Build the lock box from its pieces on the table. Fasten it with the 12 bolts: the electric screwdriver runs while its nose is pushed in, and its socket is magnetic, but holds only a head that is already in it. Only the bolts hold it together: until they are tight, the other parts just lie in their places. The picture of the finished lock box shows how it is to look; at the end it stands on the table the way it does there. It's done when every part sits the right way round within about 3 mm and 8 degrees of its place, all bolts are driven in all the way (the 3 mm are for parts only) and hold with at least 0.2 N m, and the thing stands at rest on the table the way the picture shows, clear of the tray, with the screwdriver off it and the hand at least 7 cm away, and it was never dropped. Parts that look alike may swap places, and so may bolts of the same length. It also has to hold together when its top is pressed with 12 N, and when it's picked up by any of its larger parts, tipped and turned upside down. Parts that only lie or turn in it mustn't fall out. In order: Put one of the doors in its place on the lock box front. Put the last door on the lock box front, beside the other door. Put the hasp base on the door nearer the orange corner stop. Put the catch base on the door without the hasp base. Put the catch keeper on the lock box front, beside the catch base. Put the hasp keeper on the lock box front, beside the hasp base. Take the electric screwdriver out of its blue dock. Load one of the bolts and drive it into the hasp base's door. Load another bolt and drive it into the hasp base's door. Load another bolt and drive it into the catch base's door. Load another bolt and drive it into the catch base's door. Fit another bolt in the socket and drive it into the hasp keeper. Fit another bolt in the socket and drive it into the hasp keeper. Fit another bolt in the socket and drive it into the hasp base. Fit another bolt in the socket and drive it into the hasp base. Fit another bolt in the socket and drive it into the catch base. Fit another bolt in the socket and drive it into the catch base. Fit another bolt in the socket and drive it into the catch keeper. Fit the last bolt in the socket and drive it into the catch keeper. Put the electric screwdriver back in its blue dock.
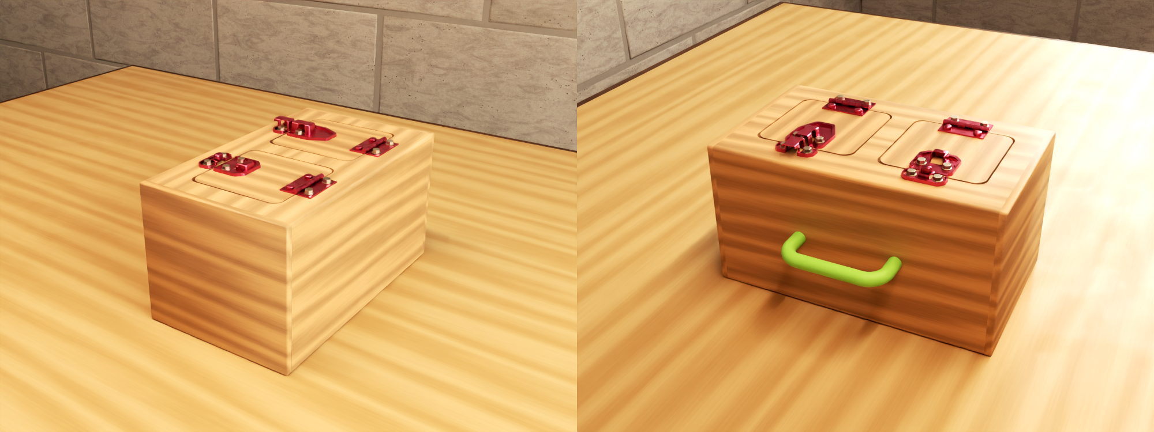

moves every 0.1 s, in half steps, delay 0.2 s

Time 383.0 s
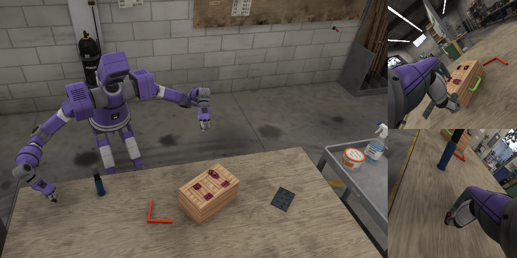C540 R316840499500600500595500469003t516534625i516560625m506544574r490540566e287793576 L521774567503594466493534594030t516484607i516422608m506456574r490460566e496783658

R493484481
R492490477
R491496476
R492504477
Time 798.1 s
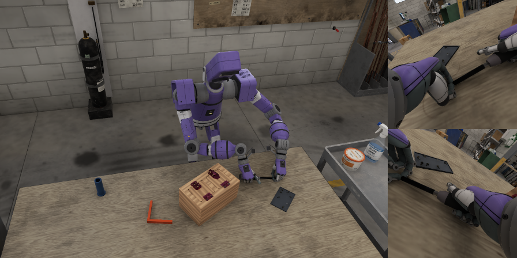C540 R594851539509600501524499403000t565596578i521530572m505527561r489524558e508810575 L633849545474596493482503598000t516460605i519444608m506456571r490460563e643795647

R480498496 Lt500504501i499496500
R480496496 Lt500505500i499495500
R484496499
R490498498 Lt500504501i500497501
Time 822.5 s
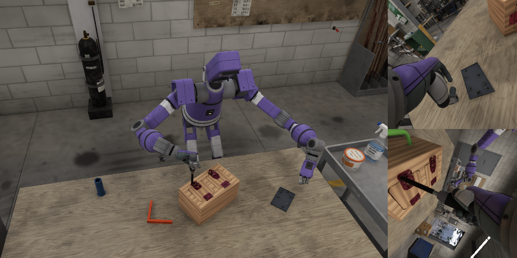C540 R515772488551533420583506555000t565596578i521530572m506527561r489524558e435776571 L658815514500600500543500591007t517469606i518437608m506457574r490460566e646776603

Re555572494
hold
hold
hold
hold
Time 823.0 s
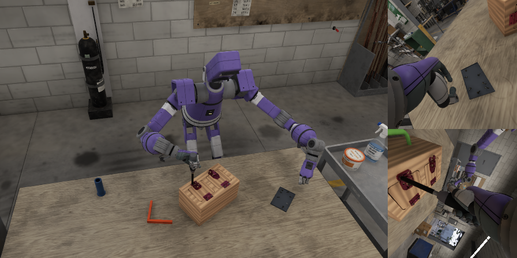C540 R515772489551533420583506555000t565596578i521530572m506527561r489524558e442785570 L658815514500600500543500591007t517469606i518437608m506457574r490460566e646776603

hold
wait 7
R500504500
R500506500
R500506500
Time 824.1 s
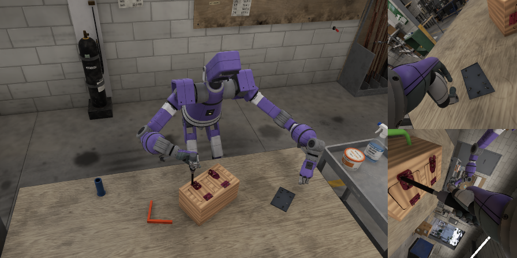C540 R515772489550533420583506555000t565596578i521530572m506527561r489524558e442785570 L658815514500600500543500591007t517469606i518437608m506457574r490460566e646776603

R500506500
R500508500
R500508500497500499500
hold
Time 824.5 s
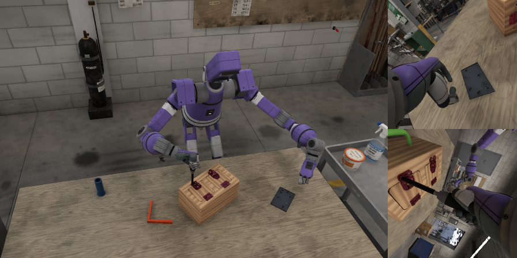C540 R515772489550533420583506555000t565596578i521530572m506527561r489524558e442785570 L658815514500600500543500591007t517469606i518437608m506457574r490460566e646776603

R499506498
hold
R502506499
hold
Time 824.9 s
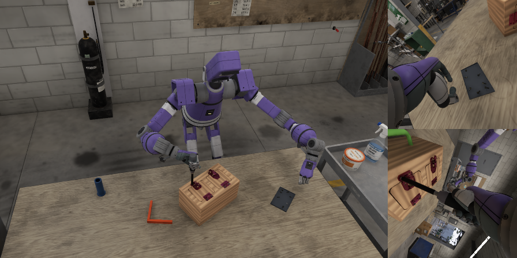C540 R514773489550532420583506555000t565596578i521530572m505527561r489524558e442786570 L658815514500600500543500591007t517469606i518437608m506457574r490460566e646776603

R502508499
hold
R501506497
hold
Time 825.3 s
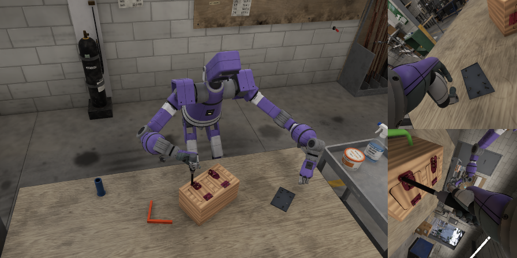C540 R514773489550532420583507555000t565596578i521530572m505527561r489524558e442786570 L658815514500600500543500591007t517469606i518437608m506457574r490460566e646776603

R502506499
R502508499
hold
hold
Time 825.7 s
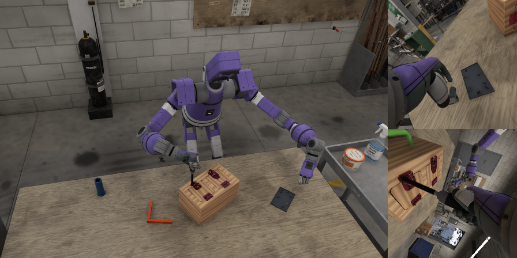C540 R515773489550532420583507555000t565596578i521530572m505527561r489524558e442786570 L658815514500600500543500591007t517469606i518437608m506457574r490460566e646776603

hold
hold
hold
hold
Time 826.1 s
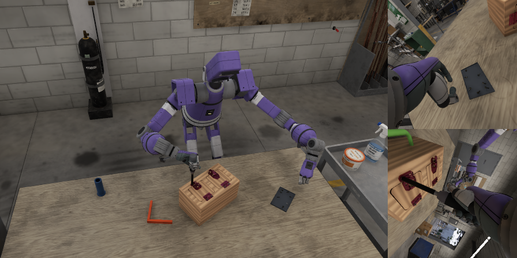C540 R515773489550533420583507555000t565596578i521530572m505527561r489524558e442786570 L658815514500600500543500591007t517469606i518437608m506457574r490460566e646776603

R502508499
hold
hold
hold
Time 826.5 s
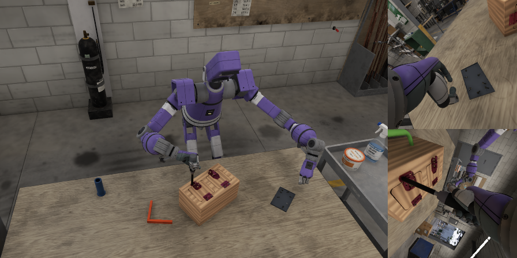C540 R515774489550532420583507555000t565596578i521530572m505527561r489524558e442786570 L658815514500600500543500591007t517469606i518437608m506457574r490460566e646776603

hold
R499506498
hold
hold
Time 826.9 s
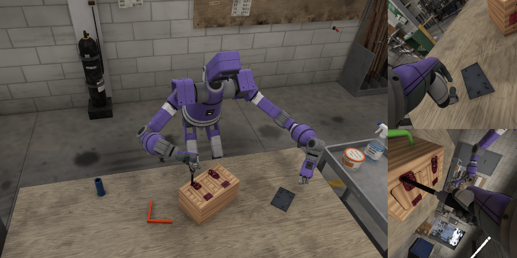C540 R514774489550532420583507555000t565596578i521530572m505527561r489524558e442786570 L658815514500600500543500591007t517469606i518437608m506457574r490460566e646776603

R502508499
hold
hold
hold
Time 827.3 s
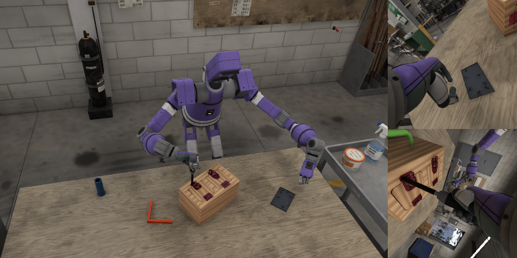C540 R514774489550532420583507555000t565596578i521530572m505527561r489524558e442786571 L658815514500600500543500591007t517469606i518437608m506457574r490460566e646776603

hold
Re539540499
hold
hold
